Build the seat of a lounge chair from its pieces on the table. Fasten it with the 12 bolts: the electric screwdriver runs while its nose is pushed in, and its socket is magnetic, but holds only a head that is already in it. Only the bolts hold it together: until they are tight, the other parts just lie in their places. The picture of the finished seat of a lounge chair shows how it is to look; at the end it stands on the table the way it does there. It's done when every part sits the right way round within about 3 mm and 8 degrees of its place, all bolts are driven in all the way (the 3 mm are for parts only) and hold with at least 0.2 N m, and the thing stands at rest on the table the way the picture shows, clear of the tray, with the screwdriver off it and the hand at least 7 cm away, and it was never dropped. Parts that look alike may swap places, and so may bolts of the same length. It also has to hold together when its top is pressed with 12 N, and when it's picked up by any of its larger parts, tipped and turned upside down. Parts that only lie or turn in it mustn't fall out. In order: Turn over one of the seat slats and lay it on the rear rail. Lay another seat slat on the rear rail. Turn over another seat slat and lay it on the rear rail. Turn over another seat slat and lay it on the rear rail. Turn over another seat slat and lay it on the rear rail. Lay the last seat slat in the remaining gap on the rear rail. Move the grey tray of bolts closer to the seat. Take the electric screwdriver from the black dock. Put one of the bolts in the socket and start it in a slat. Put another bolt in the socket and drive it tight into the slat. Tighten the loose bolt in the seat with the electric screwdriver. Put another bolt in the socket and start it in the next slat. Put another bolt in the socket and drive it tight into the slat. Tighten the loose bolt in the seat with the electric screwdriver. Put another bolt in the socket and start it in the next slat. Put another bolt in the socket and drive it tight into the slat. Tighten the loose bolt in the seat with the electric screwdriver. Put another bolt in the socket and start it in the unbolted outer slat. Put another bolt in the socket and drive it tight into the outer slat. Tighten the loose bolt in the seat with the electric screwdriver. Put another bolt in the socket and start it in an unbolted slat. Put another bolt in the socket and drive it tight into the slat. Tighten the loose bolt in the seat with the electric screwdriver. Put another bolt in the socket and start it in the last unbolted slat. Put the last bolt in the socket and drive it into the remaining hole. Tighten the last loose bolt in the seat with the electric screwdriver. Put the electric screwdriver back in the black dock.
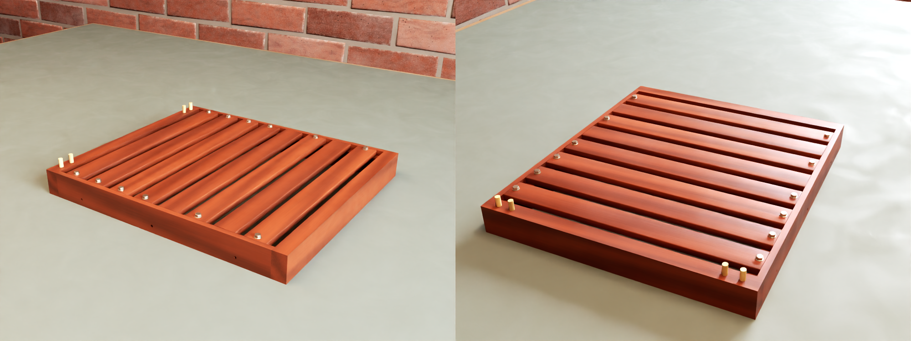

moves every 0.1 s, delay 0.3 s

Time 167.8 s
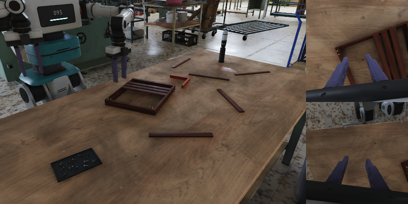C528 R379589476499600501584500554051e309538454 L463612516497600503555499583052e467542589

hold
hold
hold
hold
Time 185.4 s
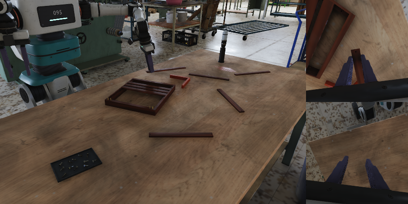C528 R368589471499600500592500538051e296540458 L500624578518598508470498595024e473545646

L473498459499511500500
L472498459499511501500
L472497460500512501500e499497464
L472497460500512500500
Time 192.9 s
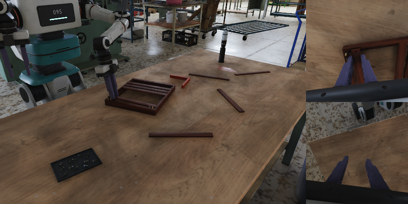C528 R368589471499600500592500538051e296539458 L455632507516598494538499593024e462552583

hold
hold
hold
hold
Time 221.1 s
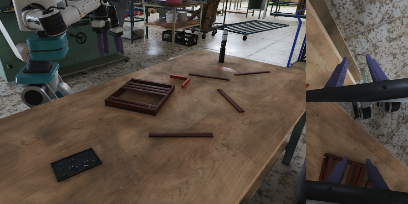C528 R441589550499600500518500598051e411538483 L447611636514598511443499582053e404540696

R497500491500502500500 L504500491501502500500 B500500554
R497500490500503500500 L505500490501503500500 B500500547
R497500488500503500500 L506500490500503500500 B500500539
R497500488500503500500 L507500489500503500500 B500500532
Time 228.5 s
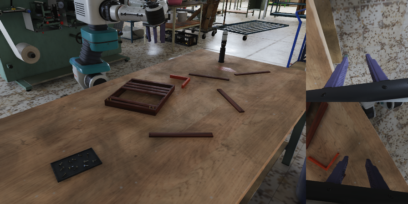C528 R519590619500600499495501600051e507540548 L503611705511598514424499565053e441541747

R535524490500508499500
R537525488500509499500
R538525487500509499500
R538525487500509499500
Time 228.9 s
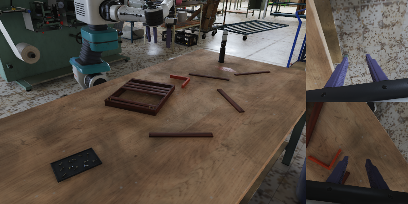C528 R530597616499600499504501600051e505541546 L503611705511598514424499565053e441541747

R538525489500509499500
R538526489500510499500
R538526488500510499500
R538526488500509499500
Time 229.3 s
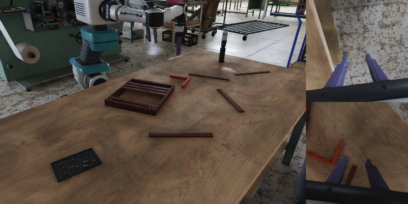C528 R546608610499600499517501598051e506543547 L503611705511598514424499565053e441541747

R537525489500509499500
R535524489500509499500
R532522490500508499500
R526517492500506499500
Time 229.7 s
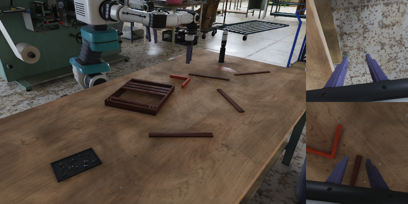C528 R563620605499600499532501595051e510546551 L503611705511598514424499565053e441541747

R519512495500504499500e506501511
R511507498500502499500
R506503499
R502501500500501499500
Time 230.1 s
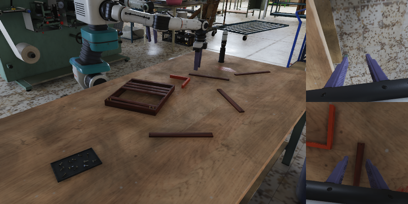C528 R575628601499600500541501591051e514550558 L503611705511598514424499565053e441541747

R501500500
hold
hold
hold
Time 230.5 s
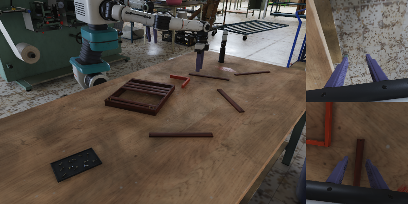C528 R578630600499600500543501590051e515550560 L503611705511598514424499565053e441540747

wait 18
R503503500500499500500
R506507500500498500500
R509513499500497500500
R512517499500496500500
R510516499500496500500
R507513500
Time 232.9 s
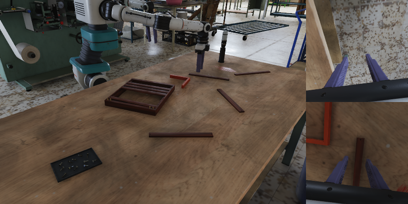C528 R579631600500600500542501591051e516550562 L503611705511598514424499565053e441540747

R504511500
R501508500
R500506499
hold
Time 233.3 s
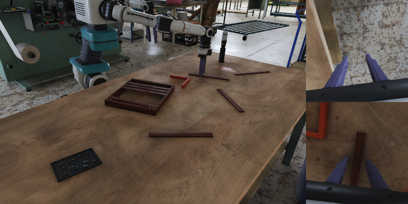C528 R583638600499600500538501593051e518553567 L503611705511598514424499565053e441540747

R500502500
hold
hold
hold
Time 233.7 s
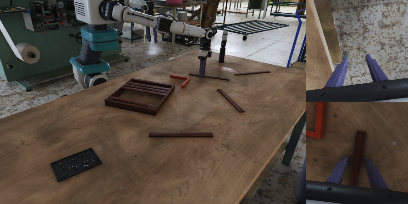C528 R583640600499600500538501593051e518554568 L503611705511598514424499565053e441540747

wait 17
R500501500
R500500500500500500460
R500499500500500500460
R500499500500500500460
hold
R500500500500500500460
R500500500500500500490
R500500500500500500490
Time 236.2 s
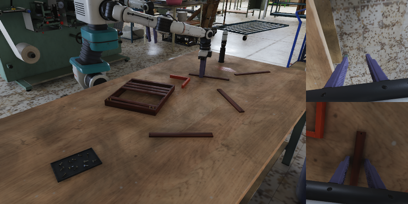C528 R583640600500600500538500593043e518554567 L503611705511598514424499565053e441540747

R500500500500500500490
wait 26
R500499500
R500496499
R500491500
R500485501
R498481504500499500500
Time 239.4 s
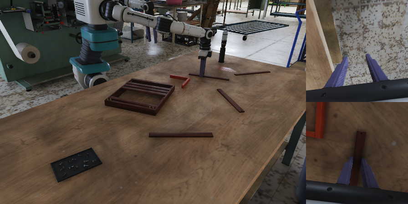C528 R583640600500600500537500593023e518554567 L503611705511598514424499565053e441540747

R494479510500498500500
R489480517499497500500
R483483525499496501500
R479487531500496501500
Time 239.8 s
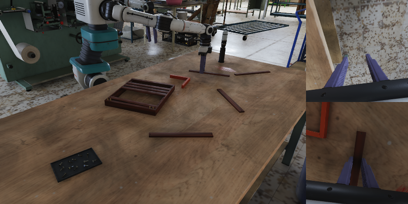C528 R583633601500600500537500593023e517552566 L503611705511598514424499565053e441540747

R476489536501495500500
R474491538501494500500
R475492539500494501500
R476492539500494501500
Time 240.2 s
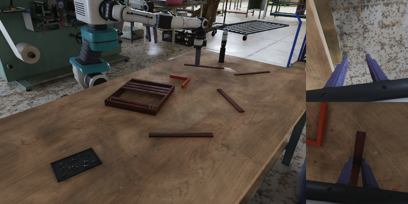C528 R575626613500600499531501595023e517550565 L503611705511598514424499565053e441540747

R476492539500494501500e507496515
R475492538500494500500
R475491537500494500500
R476492535501495501500
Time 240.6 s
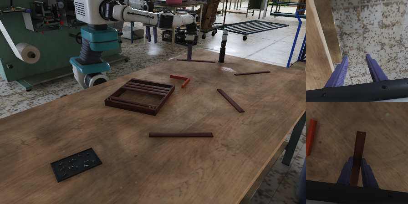C528 R564622630500600499522501597023e519549568 L503611705511598514424499565053e441540747

R480494530501496501500
R485495523500497500500
R490496515500498500500
R494498509500498500500
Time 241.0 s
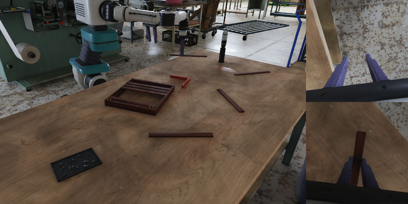C528 R554619644500600499515501599023e522548576 L503611705511598514424499565053e441541747

hold
R499500501
hold
hold
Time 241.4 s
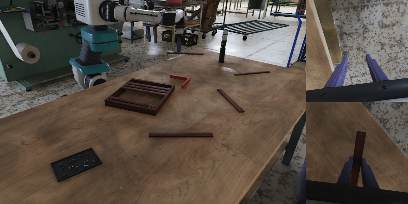C528 R549618651500600499511501599023e523548581 L503611705511598514424499565053e441541747

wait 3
B500500499
R501500498 L501500498 B500500494
R501500493500502500500 L503500495500501500500 B500500486
R501500487501503500500 L505500491500503500500 B500500478
R500500483501503500500 L506500488500504500500 B500500471
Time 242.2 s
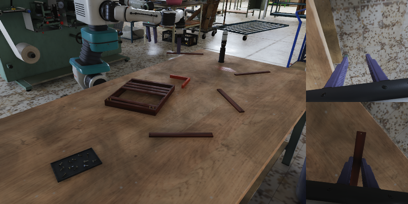C528 R549618651500600499511501599023e523548581 L503611704511598514425499566053e441541747

R499500483500503500500 L506500487500504500500 B500500464
R499500484500503501500 L506500488500503500500 B500500456
R499500484500503501500 L506500487500503500500 B500500450
R498500484500503500500 L505500488500503500500 B500500444
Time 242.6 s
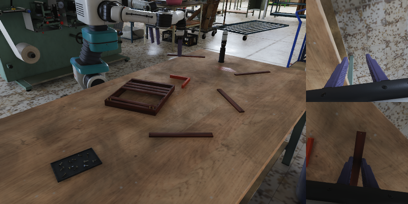C528 R549618637500600500520500598023e518548569 L509611695512598513431499573053e450541742

R497500486499503500500 L503500489500503499500 B500500439
R496500487499503500500 L502499490500503499500 B500500434
R496500488500502500500 L502500490 B500500430
R496500489500502500500 L501500491500502500500 B500500426
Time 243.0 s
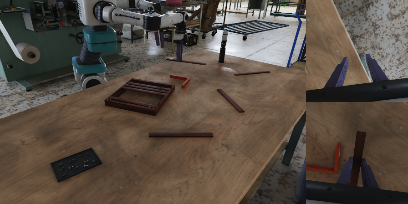C528 R546618609500600500539500592023e502548547 L517611673514599510447499585053e466541729

R496499491500502500500 L500500492500502500500 B500500422
R496499493500502500500 L500500493500502500500 B500500420
R496500494 L500500494 B500500418
R497500496500501501500 L499500496 B500500418
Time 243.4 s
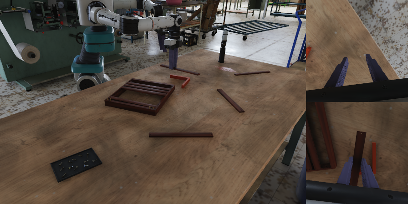C528 R531618570500600500563500577023e476548525 L521611640516598506473499596053e484541710

R498500498 L499499498 B500500417
B500500418
B500500419
R501500501 L501500501 B500500421
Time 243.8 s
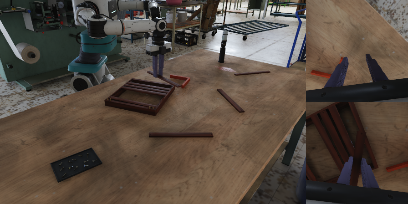C528 R507618539499600500582501557023e443547509 L517611609517598502499499600053e498541686

R503500502 L502500502 B500500424
R504500503499499500500 L502500504 B500500427
R506499503499498500500 L503500505500499500500 B500500431
R507499504500498500500 L504500505500498500500 B500500436
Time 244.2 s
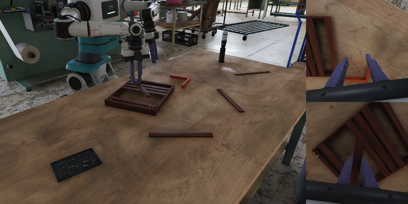C528 R479618517499600500593501536023e409547504 L505611582517598497523499597053e506541661

R509500504500498500500 L505500506500498500500 B500500441
R511500504500498500500 L506500508499498500500 B500500447
R512500504500498500500 L507500508499498500500 B500500453
R513500504500498500500 L507500508500497500500 B500500460
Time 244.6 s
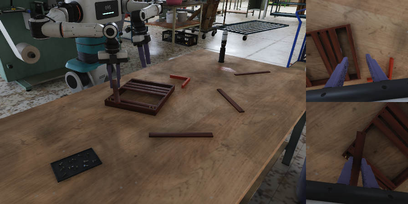C528 R458617506499600500598501520023e383548506 L494611566517598495539499592053e509541640

R513500504500497500500 L508500508500497500500 B500500466
R515500504500497500500 L509500509500497500500 B500500474
R516499504499497500500 L510500509500497500500 B500500482
R517499504499496500500 L510500509500497500500 B500500489
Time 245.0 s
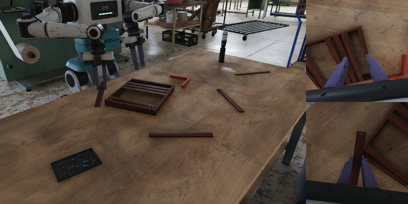C528 R441618500499600500600501508023e368548510 L485611556516598492550499587053e510541628

R516500505500496500500 L510500510500497500500
R515501504500497500500e513497499 L509500509500497500500
R512500503 L508500507501497500500
R507499502500499499500 L504500504
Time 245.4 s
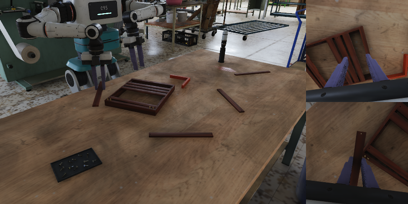C528 R441617500499600500600501509023e367549512 L485611556516598492550499587053e513541625

R502500501 L502500501500499500500
hold
hold
hold
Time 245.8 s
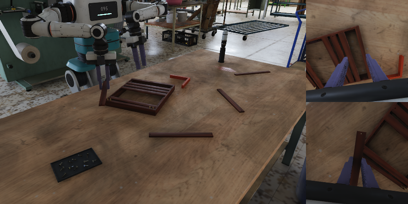C528 R446617502500600500599500511023e371548511 L488611559516598493547499588053e515541628

R500500500
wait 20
L500500500500500500494
R501499502501500499500 L500499501499499501500
R503497505503501497500 L500497502497498503500
R506493510506502495500 L501494503494497506504
R510490515509503492500 L501492504492496509500
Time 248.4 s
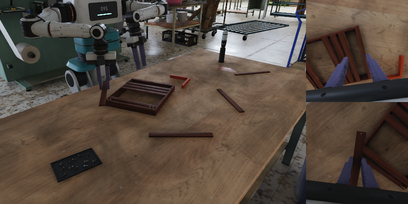C528 R446618502500600500599500511023e371548511 L488611559516598493547499588053e515541628

R513488521512503489500 L501489506489494513500
R516485526515504487500 L502486508487492516500
R517483528517505486500 L502484508486492517500
R518482528517505486500 L502482508486492518500
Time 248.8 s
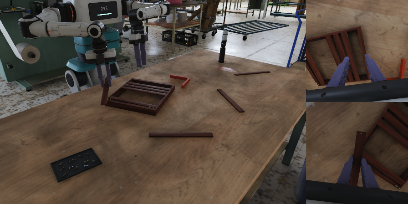C528 R448616505506600506599494509023e368548512 L488609559511599487543507590047e520542635

R518482528518504486500 L502482508487492520500
R518481528519504486500 L502483509488492521500
R518481528519504486500 L502483509488493521500
R517480528518504486500 L502481509489494521500
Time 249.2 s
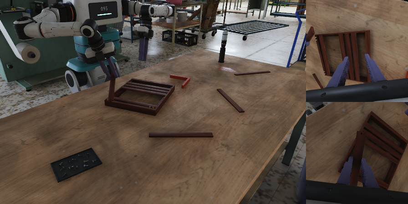C528 R455608518528591530596471497023e362551512 L489601563488593464525538589047e529547655

R516479527519504486500 L502480510490494522500
R516479527519503487500 L502480510490495523500
R517479526519502487500e496511503 L503481510490496523500
R517479526520502487500 L504480510491497523500
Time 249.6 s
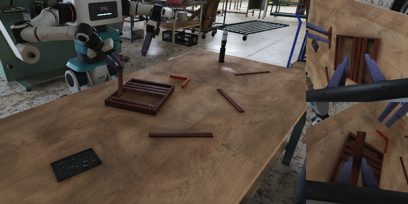C528 R463600530548572551587455481023e358555513 L490593567466577446501558582047e531555675

R515479526520502488500 L503480510492497523500
R515478525520502488500 L503479511492498524500
R516479525519502488500 L504479511492499524500
R516481525517501489500 L504479511493500524500
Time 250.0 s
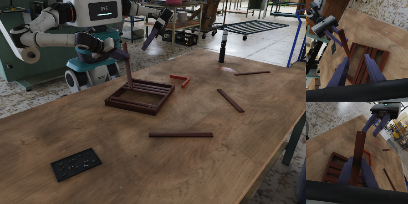C528 R470590542561544566577448463023e355560515 L491584572447553433474565572047e529561691

R516484524514501491500 L502480509494501522500
R517488523510501494500 L499482505494502519500
R515492520507500496500 L494486498495502515500
R513496516 L489490493497501511500e499509492
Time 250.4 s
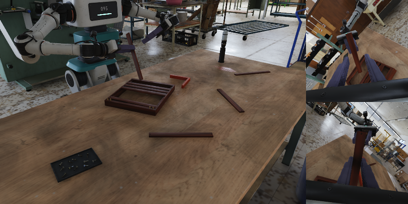C528 R476582552568516572568448448023e357570517 L492576576437527428452560564047e525568699

R510499511501500499500 L487494489498501506500
R506500507 L486498487
R503500503 L489500488500500501500
L493500492
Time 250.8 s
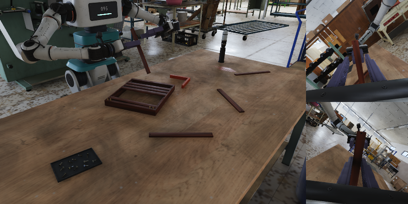C528 R484578562569500573563450440023e362576519 L491569576431503428438550561047e523573699

L497500497
hold
L500500500
hold
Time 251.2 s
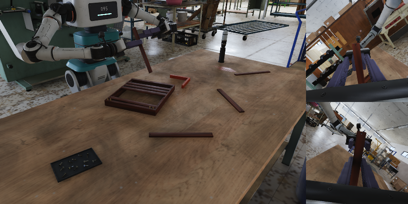C528 R486577564569500573563450440023e364577519 L486568572430500428437549561047e523575694

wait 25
L499500499
L497501497
L494501494
L492501491
L491501491
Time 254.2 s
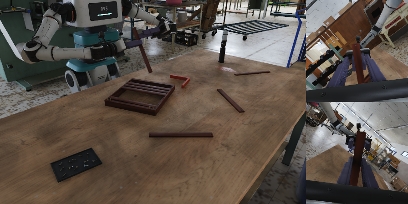C528 R486577564569500573563450440023e364577519 L486568571431501428437549561047e523575694

L493501493
L495500495
L496500497
L498500498
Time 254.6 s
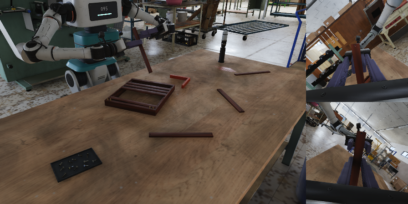C528 R486577564569500573563450440023e364577519 L482569568430500428437549561047e523577691

hold
hold
L500500500500500500460
L500500500500500500460
